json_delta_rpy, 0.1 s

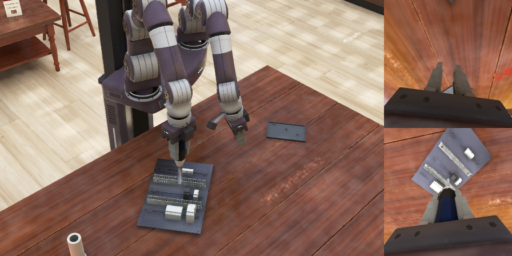R 325 -409 217, 0 0 -100, 32 95 0, 32. L 411 -129 93, 16 19 -97, -72 69 2, 26. Base. Camera 860 -1362 1218, -35 68 -64, 89 46 1

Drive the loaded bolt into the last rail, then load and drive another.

{"right": {"position": {"x": -12.7, "y": -10.1, "z": -2.7}, "grip": 0.00}, "left": {"position": {"x": 4.6, "y": 8.4, "z": -1.8}, "rotation": {"roll": -0.2, "pitch": 1.4, "yaw": -3.5}, "grip": 0.21}}
